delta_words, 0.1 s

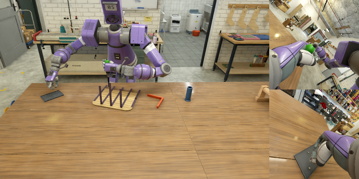R -601 725 1237, 2 100 -6, -29 -5 -96, 6, tips 18 32 107, 18 62 108, 7 44 74, -10 40 66. L -219 537 1331, -51 1 86, 86 3 51, 0, tips 35 -64 103, 20 -38 67, 5 -37 67, -10 -34 61. Base. Camera 1547, 1 50 86, 100 -2 0

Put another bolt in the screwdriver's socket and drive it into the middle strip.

R left 7 down 10 away 1 cw 9 tipleft 1 open 1t500500500i500500500m500500500r500500500 L right 0 tipaway 0t499498499i502491490m500493493r499490493 B500500500
